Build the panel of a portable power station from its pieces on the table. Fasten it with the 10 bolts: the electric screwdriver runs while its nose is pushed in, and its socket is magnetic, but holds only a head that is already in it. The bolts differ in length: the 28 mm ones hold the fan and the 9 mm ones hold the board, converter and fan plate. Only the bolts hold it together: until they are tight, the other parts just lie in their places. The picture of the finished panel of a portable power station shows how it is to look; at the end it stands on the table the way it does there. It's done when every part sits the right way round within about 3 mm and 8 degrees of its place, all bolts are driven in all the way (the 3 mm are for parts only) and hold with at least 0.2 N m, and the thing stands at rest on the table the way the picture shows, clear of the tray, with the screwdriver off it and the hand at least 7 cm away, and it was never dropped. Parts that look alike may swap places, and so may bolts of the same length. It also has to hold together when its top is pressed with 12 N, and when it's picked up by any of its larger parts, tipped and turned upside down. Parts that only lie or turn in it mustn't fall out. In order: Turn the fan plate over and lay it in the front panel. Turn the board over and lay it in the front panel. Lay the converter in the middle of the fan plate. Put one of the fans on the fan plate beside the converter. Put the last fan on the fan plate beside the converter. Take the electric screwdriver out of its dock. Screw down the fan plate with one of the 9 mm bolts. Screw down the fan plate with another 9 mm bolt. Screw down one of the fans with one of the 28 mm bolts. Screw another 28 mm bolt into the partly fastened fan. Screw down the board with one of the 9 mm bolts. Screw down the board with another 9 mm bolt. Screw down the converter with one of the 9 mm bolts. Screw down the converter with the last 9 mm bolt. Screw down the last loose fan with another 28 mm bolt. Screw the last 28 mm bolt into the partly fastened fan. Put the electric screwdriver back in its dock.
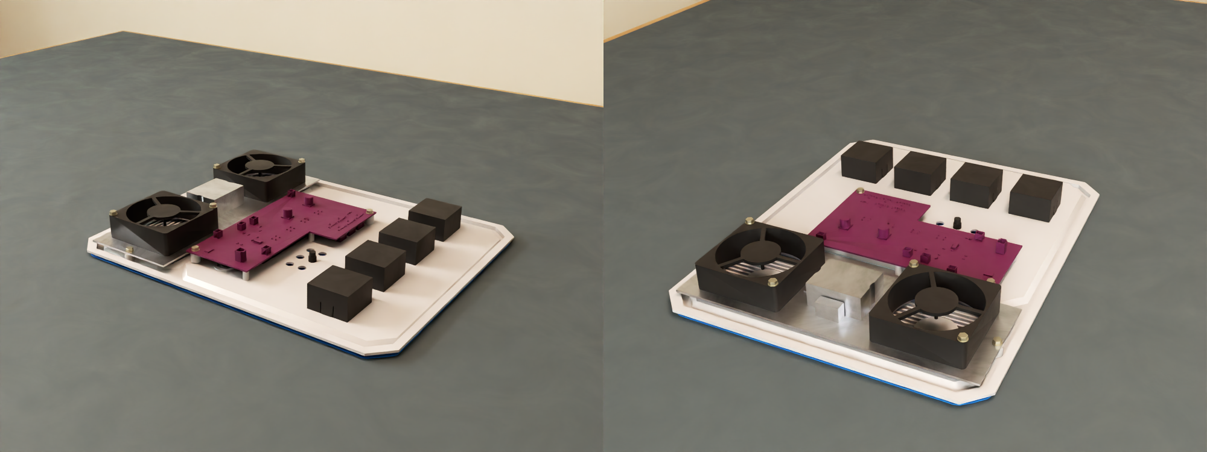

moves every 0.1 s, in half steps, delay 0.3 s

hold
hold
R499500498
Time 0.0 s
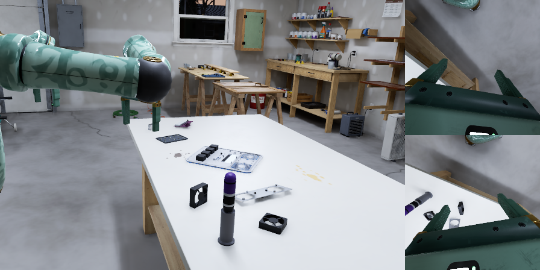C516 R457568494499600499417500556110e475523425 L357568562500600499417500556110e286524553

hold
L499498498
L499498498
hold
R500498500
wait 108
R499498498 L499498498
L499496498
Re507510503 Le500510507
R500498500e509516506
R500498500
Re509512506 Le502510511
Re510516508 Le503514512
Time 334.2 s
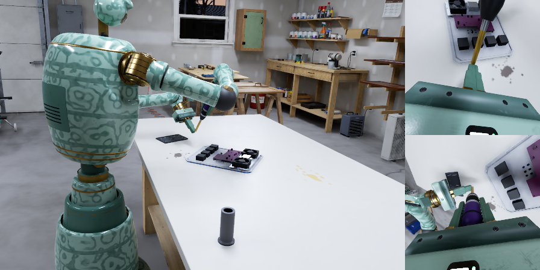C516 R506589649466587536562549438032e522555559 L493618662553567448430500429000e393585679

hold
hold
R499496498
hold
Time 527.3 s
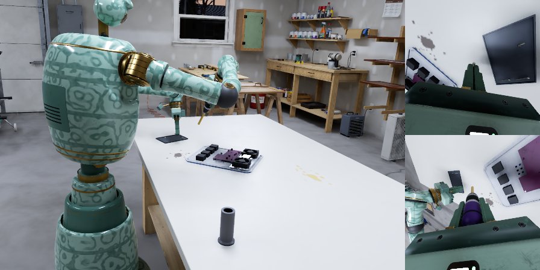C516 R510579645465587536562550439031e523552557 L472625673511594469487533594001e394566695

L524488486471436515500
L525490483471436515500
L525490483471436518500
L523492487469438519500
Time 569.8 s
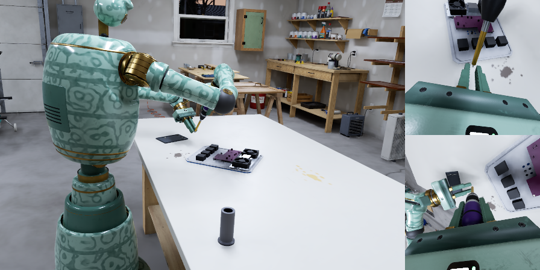C516 R506589649466587536561550439031e521558559 L493618662553567448430500429013e393570693

R567492464489500483500 L468488524508506509500e486472522
R582498456485498481500 L457496529513510513500
R590502451484498480500 L450502537521512517496
R591506450483500478500 L440514543526512521500
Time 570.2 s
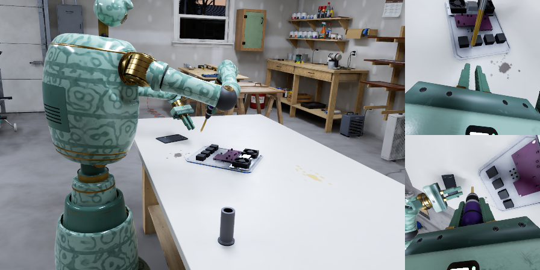C516 R512586645470589533564545437031e522555557 L490615665552569449429500429013e390568696

R593508448480500477500 L434520545530512526500
R592510447479500480500 L434524545531510527500
R589516449480502482500 L435526547531506527500
R585520454481502484500 L435528547531504527500
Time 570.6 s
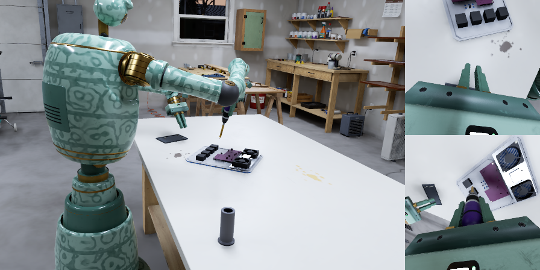C516 R533587633485597520570524433031e524550555 L478617674537583458423502436012e386561701

R568522461485502486500 L438530547531502525500
R548522472488502489500 L441534545531500525500
R528524484493500493500 L447532539527496522500
R510526493 L456526535522496519500
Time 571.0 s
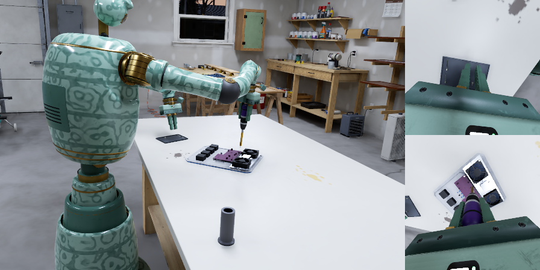C516 R552591623497600506571506430031e524548555 L464622684518596477420500440012e384555704

R502520499 L469518526517496515500
R500512500 L480512516514498510500
R499506498 L487506506
L494502502
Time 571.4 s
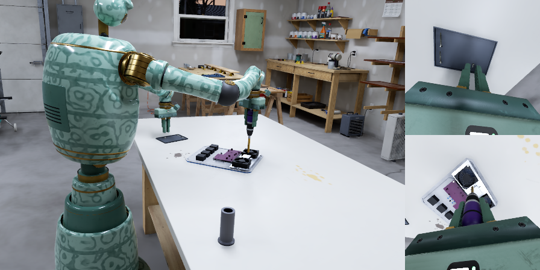C516 R557597620501600501571500430031e524550556 L454629692504600496422500438012e383553705

hold
hold
hold
hold
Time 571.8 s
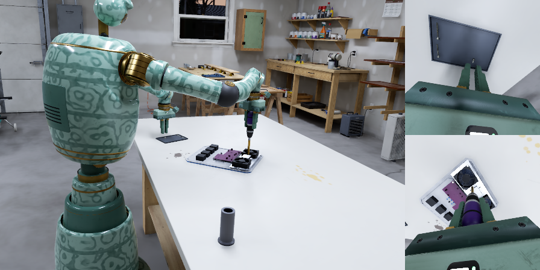C516 R557598620502600502571500430031e523551556 L452630694501600500422501437012e384552705

hold
hold
hold
hold
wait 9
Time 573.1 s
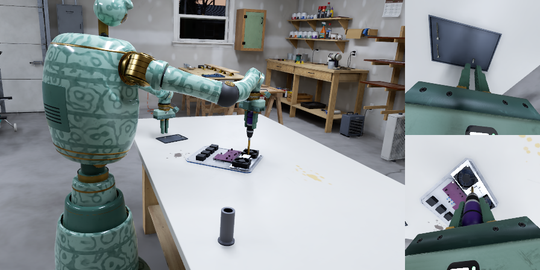C516 R557598620502600502571500430031e523551556 L452630694501600500422501437012e384552705

hold
hold
hold
hold
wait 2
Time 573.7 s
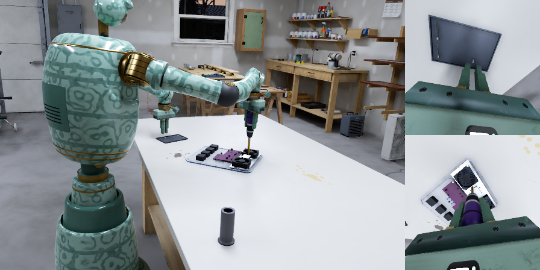C516 R557598620502600502571500430031e523551556 L452630694501600500422501437012e384552705

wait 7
R498498501 L499502498
R498500501 L499508498500498500500
R500502500 L501516497
R499504498 L501518497
